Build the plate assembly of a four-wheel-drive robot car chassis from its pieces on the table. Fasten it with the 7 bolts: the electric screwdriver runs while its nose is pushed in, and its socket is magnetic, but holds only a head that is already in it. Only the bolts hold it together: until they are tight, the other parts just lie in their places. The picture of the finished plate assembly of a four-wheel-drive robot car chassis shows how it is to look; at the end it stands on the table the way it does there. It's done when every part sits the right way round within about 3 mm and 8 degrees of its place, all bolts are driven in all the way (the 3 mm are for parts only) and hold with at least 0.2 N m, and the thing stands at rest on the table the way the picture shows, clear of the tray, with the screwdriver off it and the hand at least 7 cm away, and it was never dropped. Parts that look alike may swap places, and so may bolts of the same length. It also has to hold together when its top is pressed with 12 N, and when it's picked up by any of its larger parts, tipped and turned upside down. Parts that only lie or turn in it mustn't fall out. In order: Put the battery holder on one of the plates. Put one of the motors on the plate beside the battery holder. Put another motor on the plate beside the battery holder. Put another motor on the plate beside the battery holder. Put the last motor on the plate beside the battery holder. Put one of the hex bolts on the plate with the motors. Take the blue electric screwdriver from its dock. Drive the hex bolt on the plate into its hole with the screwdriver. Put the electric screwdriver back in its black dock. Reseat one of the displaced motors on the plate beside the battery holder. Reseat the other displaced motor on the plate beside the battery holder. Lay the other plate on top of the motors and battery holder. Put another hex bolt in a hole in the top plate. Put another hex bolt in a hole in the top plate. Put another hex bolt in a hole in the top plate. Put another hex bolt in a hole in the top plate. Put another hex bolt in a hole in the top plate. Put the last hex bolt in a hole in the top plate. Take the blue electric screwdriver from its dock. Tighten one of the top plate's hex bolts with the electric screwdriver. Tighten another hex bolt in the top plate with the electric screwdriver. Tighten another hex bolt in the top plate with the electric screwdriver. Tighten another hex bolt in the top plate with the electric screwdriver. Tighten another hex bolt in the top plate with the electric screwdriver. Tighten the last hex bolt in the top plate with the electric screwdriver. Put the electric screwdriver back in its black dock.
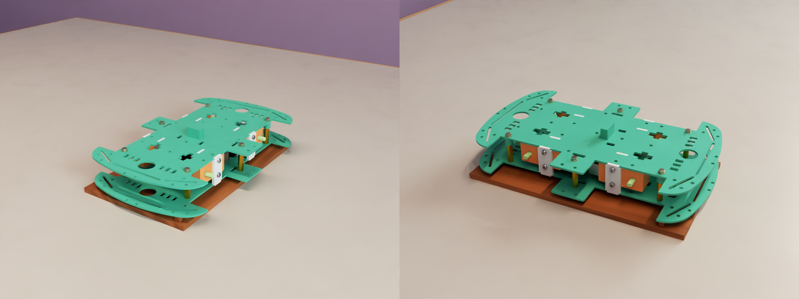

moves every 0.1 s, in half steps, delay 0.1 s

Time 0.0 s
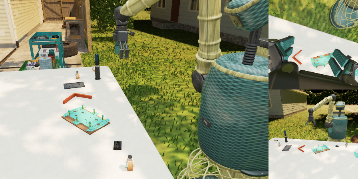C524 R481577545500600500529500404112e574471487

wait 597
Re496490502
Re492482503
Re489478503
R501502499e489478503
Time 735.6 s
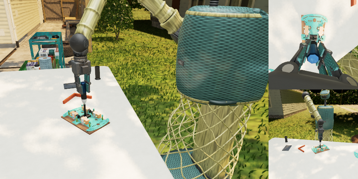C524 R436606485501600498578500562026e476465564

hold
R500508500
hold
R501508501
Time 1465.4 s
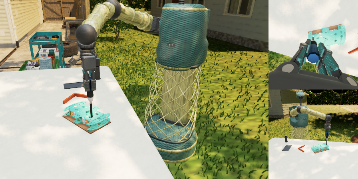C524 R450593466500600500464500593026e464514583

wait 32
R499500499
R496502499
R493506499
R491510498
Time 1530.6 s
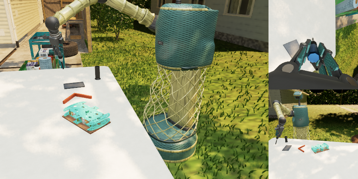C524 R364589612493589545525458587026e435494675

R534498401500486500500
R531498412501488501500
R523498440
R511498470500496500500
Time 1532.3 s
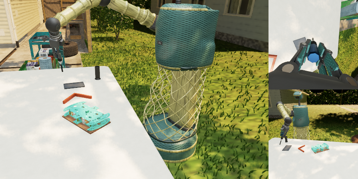C524 R370589594489589545517457589026e439498662

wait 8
R501496501
R506488505
R512478511497502500500
R524460519493506502500
R535444527490508502500
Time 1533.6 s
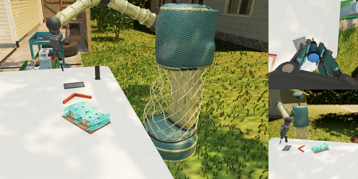C524 R371587595489589544518458589026e439495665

R550434537489510501500
R560436547487512502500
R567444551485516502500
R573452556483518501500
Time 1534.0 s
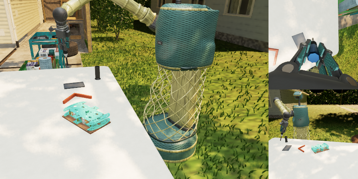C524 R382574604490593536526468591026e443476685

R575466560483518498500
R574478562483518498500
R574492565482518499500
R578502566482520499500
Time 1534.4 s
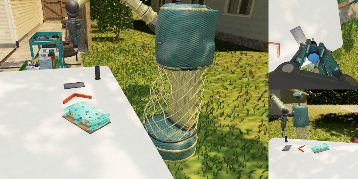C524 R398568617493597524538481590026e447465708

R582508567481520497500
R582508564481518497500
R579512564483518495500
R574512562484518496500
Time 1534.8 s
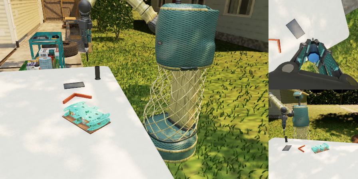C524 R415570631496599510551493586026e451460731

R559518551487514496500
R541524535491510498500
R522524517497506497500
R509520505499502499500
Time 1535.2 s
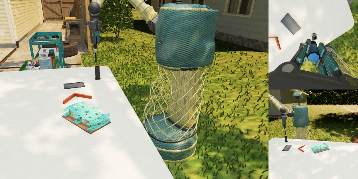C524 R426575641498600502559500581026e454461742

R503510500
R501502501
hold
hold
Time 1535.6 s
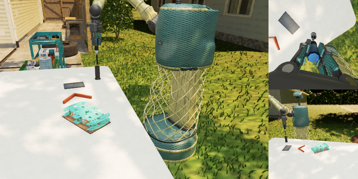C524 R427577641498600501559500581026e453461743

hold
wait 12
R500504503
R497512506
R498524509
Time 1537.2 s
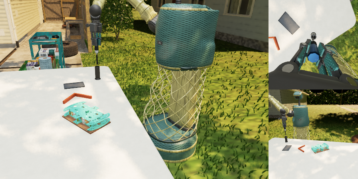C524 R427578641498600501559500581026e453462743

R498536509
R499546504
R503554500
R504564498
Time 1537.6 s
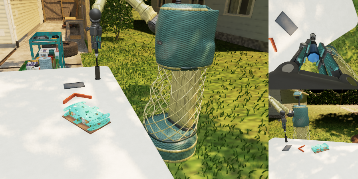C524 R426587643498600501559500581026e450465740

R501568501
R499564501
R497554500
R499538499
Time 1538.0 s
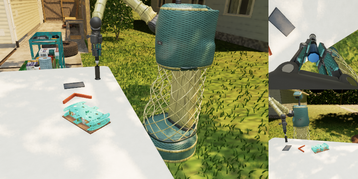C524 R426601643499600501559500581026e445469734

R501524499
R501514499
R503508500
R503504500
